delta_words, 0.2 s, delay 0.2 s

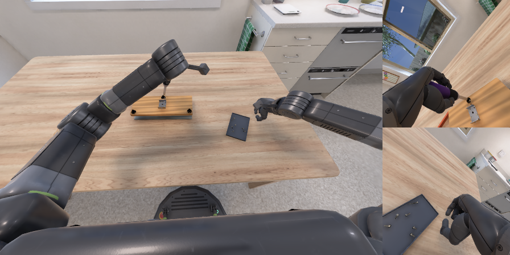R 317 499 380, -1 100 0, 5 0 100, 1, tips 18 35 107, 18 59 107, 6 43 74, -10 40 66, -22 39 59. L -95 337 462, -29 92 26, 3 28 -96, 22, tips 16 -23 124, 24 -58 125, 7 -62 125, -11 -43 57, -22 -42 51. Base. Head -3 53. Camera 556, 0 85 53, 100 0 0

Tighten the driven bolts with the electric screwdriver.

R right 0 close 1t500500500i500500501m500500500r500500500l500500500 L right 1 up 8 near 1 tipaway 0 close 15t502474492i498510496m499511495r500500499l500500500 B500500500
